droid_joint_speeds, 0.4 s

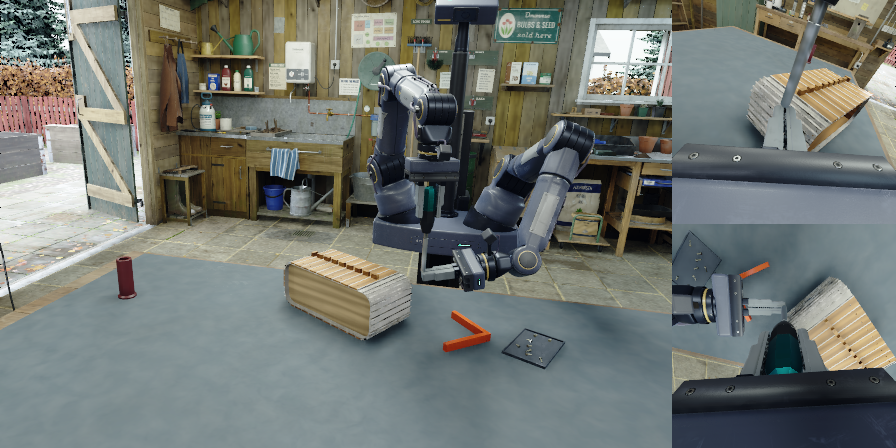R joints -31 46 -16 62 -7 79 0, 559 -54 307, 1 1 -100, 36 -93 0, 31. L joints 2 64 0 89 85 58 38, 553 -45 154, 20 -96 -18, -95 -23 19, 1. Torso joints 532. Base. Camera 1608 -47 567, -94 -20 -28, -21 98 3

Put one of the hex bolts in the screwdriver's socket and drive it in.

[0.00, 0.00, 0.00, 0.00, 0.00, 0.00, 0.00, 1.00, 0.00, -0.02, 0.00, 0.02, 0.00, 0.00, 0.02, 1.00, 0.000, 0.000, 0.000, 0.000]
